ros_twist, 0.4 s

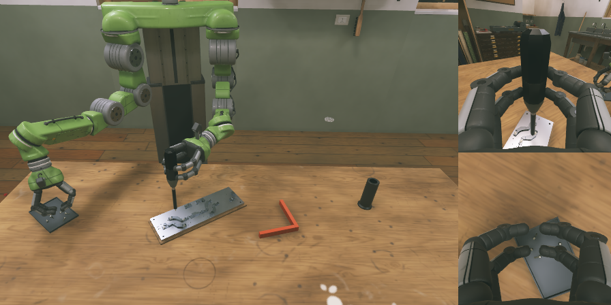R 523 -435 48, 35 16 -92, 28 -96 -5, 12, tips 18 -14 131, 18 14 131, -18 14 131, -18 -14 131. L 599 -67 216, 67 -73 -11, -73 -68 3, 27, tips 18 21 146, 18 -22 146, -18 -22 145, -18 21 146. Base. Camera 1292 -64 717, -81 20 -55, 23 97 1

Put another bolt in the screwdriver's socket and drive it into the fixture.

right_twist: {linear: {x: 0.017, y: -0.098, z: -0.047}, angular: {x: -0.48, y: 0.43, z: -0.43}}
right_gripper: {position: 0.013}
right_thumb: {thumb_x: 0.000, thumb_y: 0.000, thumb_z: 0.000}
right_index: {index_x: 0.000, index_y: 0.000, index_z: 0.000}
right_middle: {middle_x: 0.000, middle_y: 0.000, middle_z: 0.000}
right_ring: {ring_x: 0.000, ring_y: 0.000, ring_z: 0.000}
left_twist: {linear: {x: 0.018, y: 0.067, z: -0.044}, angular: {x: 0.04, y: -0.04, z: 0.06}}
left_gripper: {position: 0.012}
left_thumb: {thumb_x: 0.000, thumb_y: 0.000, thumb_z: 0.000}
left_index: {index_x: 0.000, index_y: 0.000, index_z: 0.000}
left_middle: {middle_x: 0.000, middle_y: 0.000, middle_z: 0.000}
left_ring: {ring_x: 0.000, ring_y: 0.000, ring_z: 0.000}
cmd_vel: {linear: {x: 0.000, y: 0.000}, angular: {z: 0.000}}
